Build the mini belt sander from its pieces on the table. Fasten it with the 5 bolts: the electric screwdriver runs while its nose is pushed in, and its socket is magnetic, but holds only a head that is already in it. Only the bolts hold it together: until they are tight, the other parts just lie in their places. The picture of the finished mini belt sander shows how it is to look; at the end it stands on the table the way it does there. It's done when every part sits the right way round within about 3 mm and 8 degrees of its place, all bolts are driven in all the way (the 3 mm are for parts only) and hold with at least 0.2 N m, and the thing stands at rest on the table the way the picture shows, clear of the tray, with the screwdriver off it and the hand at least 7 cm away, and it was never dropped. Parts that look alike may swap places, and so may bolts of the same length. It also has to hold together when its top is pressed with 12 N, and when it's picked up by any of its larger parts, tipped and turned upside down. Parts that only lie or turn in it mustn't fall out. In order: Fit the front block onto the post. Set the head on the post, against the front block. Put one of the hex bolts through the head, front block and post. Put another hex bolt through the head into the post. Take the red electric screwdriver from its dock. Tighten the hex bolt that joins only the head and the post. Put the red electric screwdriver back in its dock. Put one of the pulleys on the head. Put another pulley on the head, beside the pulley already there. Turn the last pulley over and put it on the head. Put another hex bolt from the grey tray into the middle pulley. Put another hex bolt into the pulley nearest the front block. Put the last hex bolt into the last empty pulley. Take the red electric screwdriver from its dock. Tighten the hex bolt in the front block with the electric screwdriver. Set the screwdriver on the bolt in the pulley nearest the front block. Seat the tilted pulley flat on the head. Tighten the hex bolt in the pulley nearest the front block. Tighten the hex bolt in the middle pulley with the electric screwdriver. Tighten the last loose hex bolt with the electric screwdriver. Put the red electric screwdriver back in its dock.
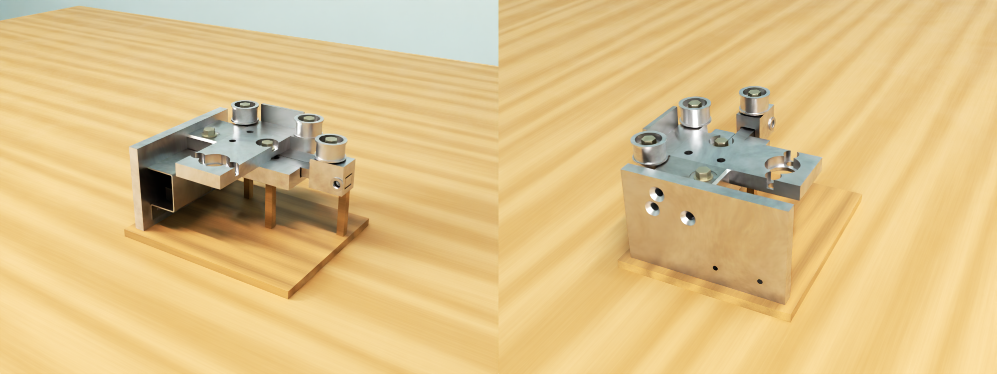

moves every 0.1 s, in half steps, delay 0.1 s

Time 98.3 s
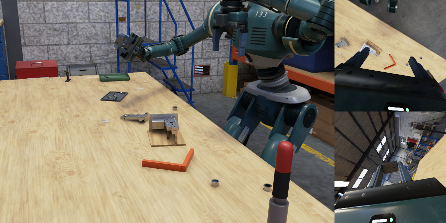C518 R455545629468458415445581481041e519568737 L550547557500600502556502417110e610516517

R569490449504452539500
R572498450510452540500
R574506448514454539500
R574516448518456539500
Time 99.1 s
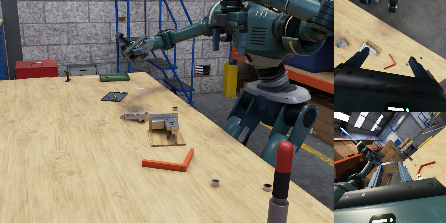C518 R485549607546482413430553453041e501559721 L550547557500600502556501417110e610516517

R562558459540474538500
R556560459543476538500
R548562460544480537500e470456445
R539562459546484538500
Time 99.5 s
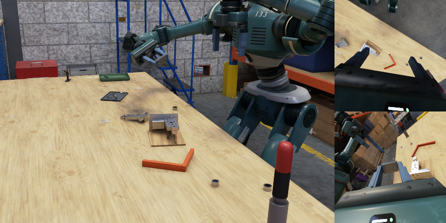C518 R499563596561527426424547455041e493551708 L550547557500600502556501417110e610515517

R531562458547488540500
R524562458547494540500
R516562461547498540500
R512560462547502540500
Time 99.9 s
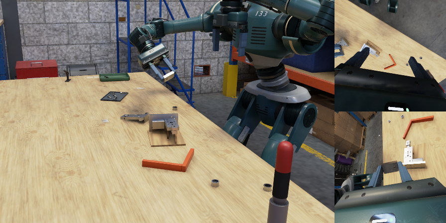C518 R505575588554561442416540463041e489543697 L550548557500600502556502417110e610515517

R506558461548504539500
R502556462547506540500e506444389
R498554464547506540500 Le500502500
R498552464545508541500e529456377
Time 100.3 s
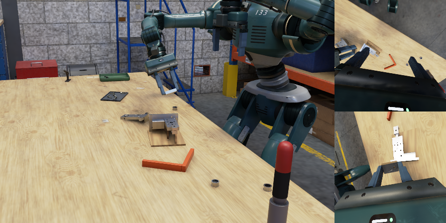C518 R506589578528591471405522478041e489530671 L550547557500600501556502417110e610514517

R500554466546508538500
R499544468538506534500
R502548479529504526500
R502538489515502514500
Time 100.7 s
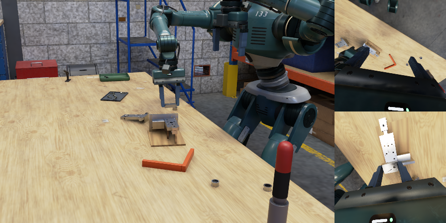C518 R506601572504600497401504486041e497527648 L551547557500600502556502417110e610516517

R500528497
hold
R500504500500500500500
hold
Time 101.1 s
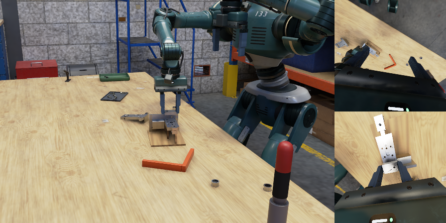C518 R506605572502600499401502487041e498529646 L550547557500600502556502417110e610516517

hold
R501500502
hold
hold
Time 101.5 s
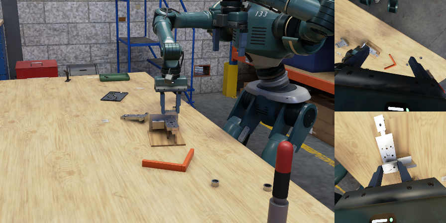C518 R506605572502600500401502486041e499529646 L550547557500600502556502417110e610516517

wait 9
R499502498
R500510497497502500500
R502518496
R502522499
R500520500
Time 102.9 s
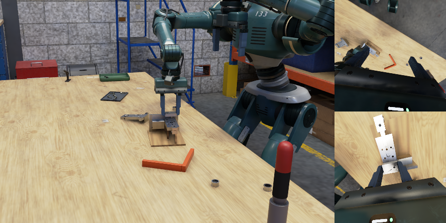C518 R506607571503600498401502487041e498530646 L550547557500600502556502417110e610516517

R500514503
R500510503
R500508503
R501506502
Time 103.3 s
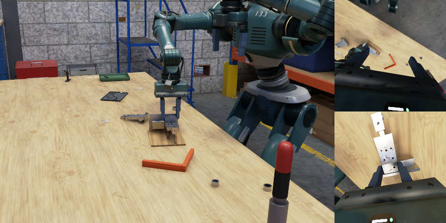C518 R506610571502600498401502487041e499532645 L550547557500600502556502417110e610516517

R501504502
hold
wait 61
R501504502500500500514
R501504502500500500510
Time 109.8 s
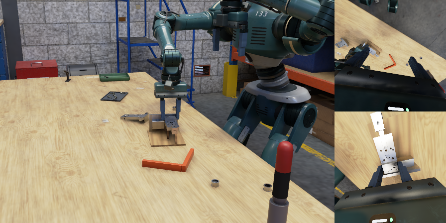C518 R506610572502600498401502487042e499532645 L551547557500600502556502417110e610516517

R500502500
hold
R500494500
R500484500
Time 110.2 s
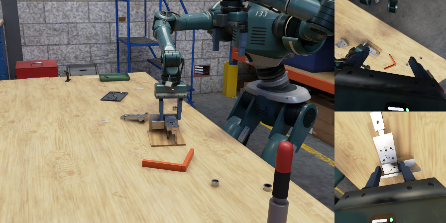C518 R506611572502600498401502487051e498532645 L550547557500600502556502417110e610516517

R499464498
R499442498
R500424500
R498414501
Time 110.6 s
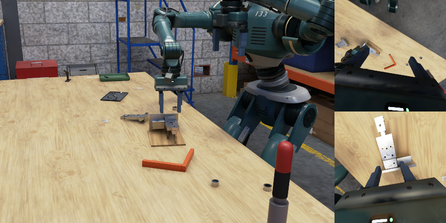C518 R506600572502600498401502487051e498526647 L550547557500600502556502417110e610516517

R488420514499488498516
R469440532498472497500
R453470552496456495500
R442498563495448496500
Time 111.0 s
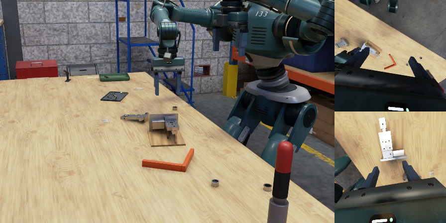C518 R502587576503600497403503474067e496521652 L551547557500600502556502417110e610516517

R440516567495444496500
R439522569495442496500
R439520569496442495500
R436520569496442495500e486514562
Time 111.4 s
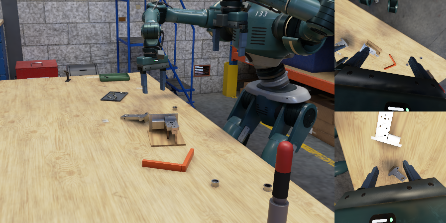C518 R489590593508600495425503434067e489525671 L550547557500600502556502417110e610516517

R436520569495444496500
R439524569495444496500
R451534558498452497500
R464546542499466498500
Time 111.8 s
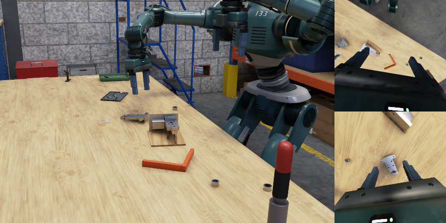C518 R478594606512599496452502412067e487527680 L551547557500600502556502417110e610516517

R481556524499480498500
R490558510
R500556503
R502554499
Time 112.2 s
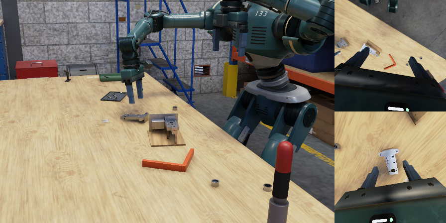C518 R475607611514599497463502407067e487535683 L550547557500600502556502417110e610516517

R502544499
R500532497
R502518499
hold
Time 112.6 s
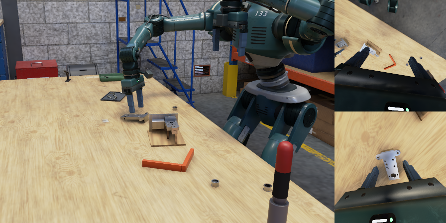C518 R475614610514599497463502407067e488538682 L550547557500600502556502417110e610516517

hold
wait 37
R500504500500500500486
R502512499
R504522499
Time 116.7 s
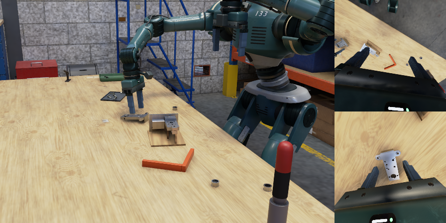C518 R475615611514599497463502407067e488538682 L551547557500600502556502417110e610516517

R506530498
R506532498
R503526498
R503518500
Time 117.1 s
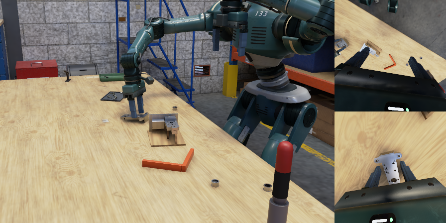C518 R476621610514599497463502407053e488542680 L550547557500600502556502417110e610516517

R503510500
hold
hold
R499500498501500502460
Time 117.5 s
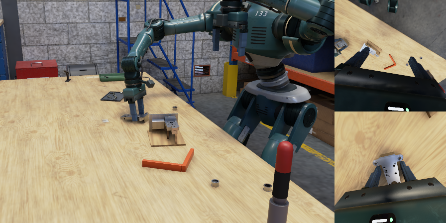C518 R476623610514599497463502407053e488542680 L551547557500600502556502417110e610516517

R499500498501500502460
R500498500500500500460
R500498500500500500460
R500500500498500501490
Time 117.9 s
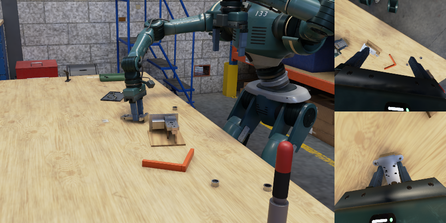C518 R476623610514599497463502407038e488542680 L550547557500600502556502417110e610516517

R500500500500500500490
R498498501500500500490
hold
hold
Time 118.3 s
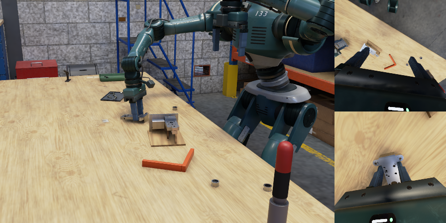C518 R476623610513599497463502407038e488542680 L550547557500600502556502417110e610516517

hold
R500500500
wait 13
R500492500 L497502502504498502460
R502480499 L489508508514496505460e509502498
R503458498497500500500e495474511 L478516514526494508460
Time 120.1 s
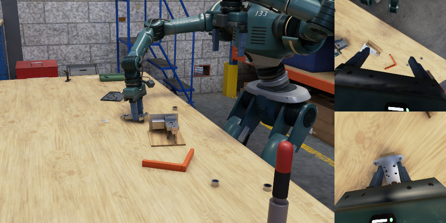C518 R476621610513599497463502407038e488541680 L549548558498600506557506418099e611516516

R508434497493498498500 L467522519537490513461
R519422489482496493500 L459526522545488517500
R538424474466494488500 L458524524547486517500
R551434465453492483500 L458524524549486516500
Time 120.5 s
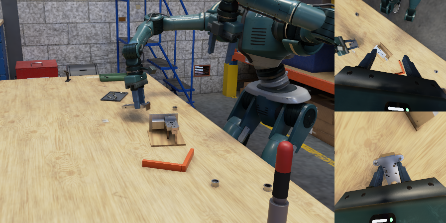C518 R479608608516598488465494407038e487536685 L543552561488595530561531427068e613522515

R556438461447490482500 L458522524549488516500
R556440461444490481500 L457524522547488517500e521544495
R558438460444490481500 L455522523547486517500
R559436462441490481500 L455522523547486517500
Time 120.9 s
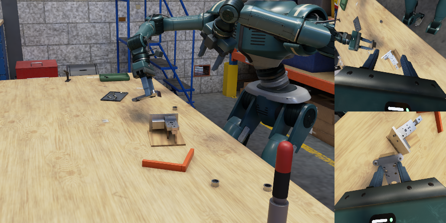C518 R492594600531581451469460414038e489540700 L533558567473574561562563452060e618534514

R557436463444490481500 L457520522547486517500
R557436466444490481500 L458520521549486516500
R558432467444488481500 L459518518549488516500
R556432471444490481500e516548515 L459516518547488517500
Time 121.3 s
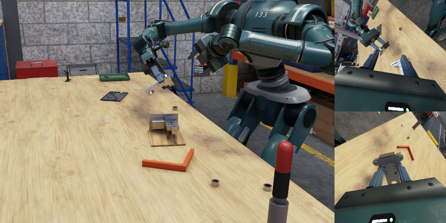C518 R502582593543555429468435431038e491546706 L525562571461549578557579479060e620543514

R559430472444490481500 L457516519547486517500
R557434473445490483500 L457516516546486516500
R551440475451490484500 L459516512546486516500
R539452482461492487500 L467512509538488514500
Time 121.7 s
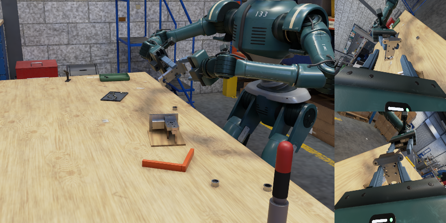C518 R515566587554515417462416460038e496561706 L515565574448512585547587517060e619561519

R527466490473494490500 L479510508527492510500
R515480497484498495500 L489504505514496505500
R506490498 L495502504506498501500
hold
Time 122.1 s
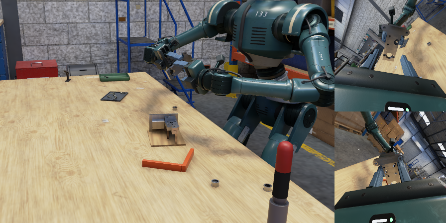C518 R519562586556501417459414471038e498567705 L512567575444499583542586530060e618568523

L500500500
hold
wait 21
L500500503500500500492
L494498509
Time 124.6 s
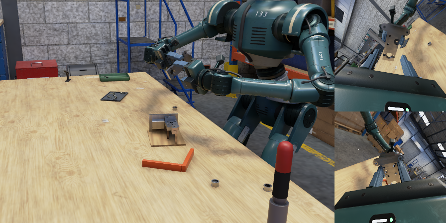C518 R519562586556501417459414471038e498567705 L512567575444499583542586530060e618568523

L489498518
L486498525500502500500
L486498525
L487498519e486496501
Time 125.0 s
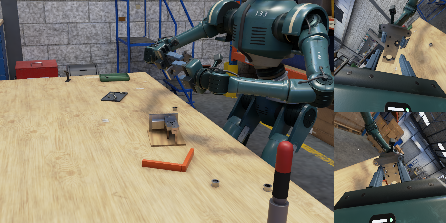C518 R519562586556501417459414471038e498567705 L510567579445499583542586529052e615569523

L491500512
L496500505
hold
hold
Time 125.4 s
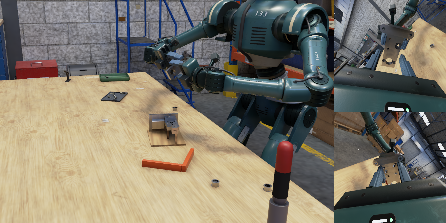C518 R519562586556501417459414471038e498567705 L508566582445499583542586529052e613568524

L500500500502500499460
L500500500502500499460
L500500500500500500460
L500500500500500500462
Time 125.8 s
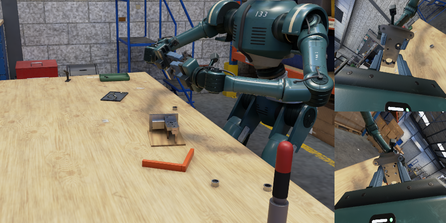C518 R519562586556501417459414471038e498567705 L508566582445498584543585530037e613569524

hold
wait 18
R500500500500498500514
hold
R500500500500500500500
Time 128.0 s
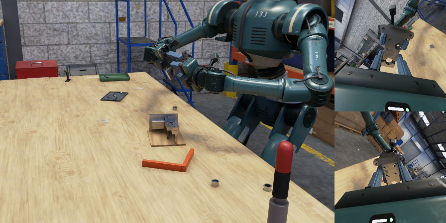C518 R519562586557501418459413471051e498567704 L508567582445498583543585530037e613569524

hold
hold
R494502509 L504500495
R485502521 L506500488
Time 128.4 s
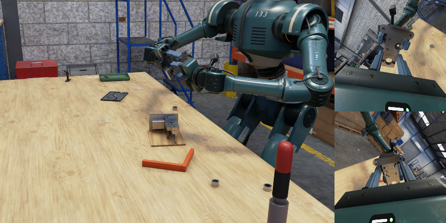C518 R519562586556501417459413471052e498567704 L508567582445498584543585530037e613569524

R471502541501500502500 L510502480496502501500
R458506558506502501538 L514508472490504500500
R446518572515504504500e505460564 L508516474479510498500
R442530577524506509500 L498526484468514496500
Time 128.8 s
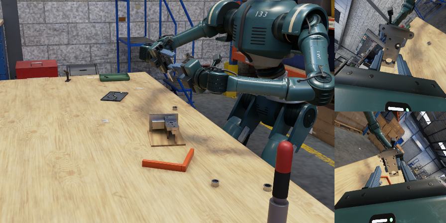C518 R511563597555506417460415467062e500563715 L511568576448505585544587522037e614566522

R438536578531508512500 L490530493462518496500
R439540579535510511500 L491532494459518495500
R439538579535510511500 L491530494459518495500
R439538579535508511500 L490530493460518497500
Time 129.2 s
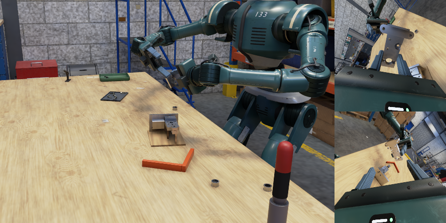C518 R498571614548530418464421450090e502552727 L509575575459531586547588491037e606559521

R439536579534508512500 L488528494462518496500
R436538582534508512500 L490528493462518496500
R434538583537510513500 L490526493459518495500e455458506
R435538580537510513500 L490528490459518495500
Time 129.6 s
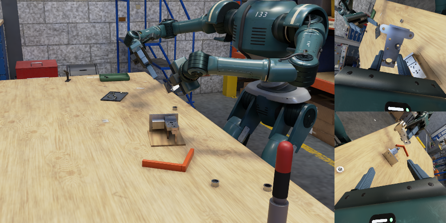C518 R485579630539554425466433434090e505546733 L507581574472555578546580461037e597551522

R435538580534510512500e507476512 L489526488462518496500
R434538586534508512500 L489528488462518496500
R437538586535508511500 L489526488460518497500
R440540584535510511500 L489528488460518497500
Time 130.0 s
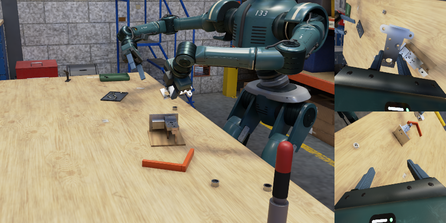C518 R473586646531571437467446423090e506542735 L505586572482574565542566437037e590545524

R442538583534510512500 L488526487460518497500
R441538585535510514500 L488528487462518496500
R440536587537510513500 L488526487461518494500
R438536585535510511500 L488524487459518495500
